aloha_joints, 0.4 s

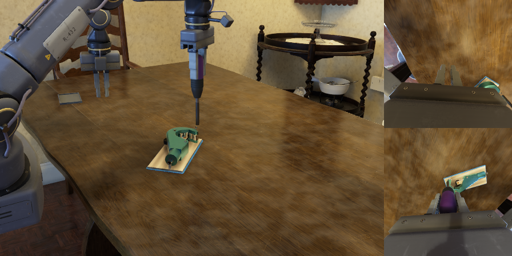R joints -26 59 -17 42 -6 86 77, 624 -53 208, 1 -2 -100, -86 -50 0, 35. L joints -35 30 -32 108 -6 48 80, 432 171 123, 0 -1 -100, 94 -34 0, 13. Torso joints 457. Base. Camera -16 -1023 511, 50 78 -37, 84 -54 1
[-0.603, 0.526, -0.557, 1.881, -0.110, 0.839, 1.398, 0.12, -0.452, 1.033, -0.290, 0.725, -0.103, 1.499, 1.345, 0.32, 0.457, 0.000, 0.000, 0.000]

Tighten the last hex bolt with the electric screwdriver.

[-0.603, 0.526, -0.557, 1.881, -0.110, 0.838, 1.398, 0.12, -0.462, 1.023, -0.291, 0.767, -0.105, 1.459, 1.356, 0.01, 0.457, 0.000, 0.000, 0.000]
